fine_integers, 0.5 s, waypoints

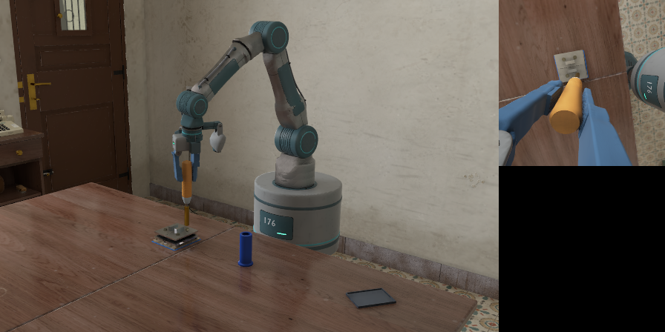R 469 -140 997, -9 -10 -99, -85 53 2, 32. Base. Camera 1751 979 1505, -79 -55 -27, -57 82 1
46928,-13977,99727,14645,-26361,714,3212,0,0,0

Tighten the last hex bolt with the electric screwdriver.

46813,-13938,98953,14613,-26289,720,0,0,-5,1
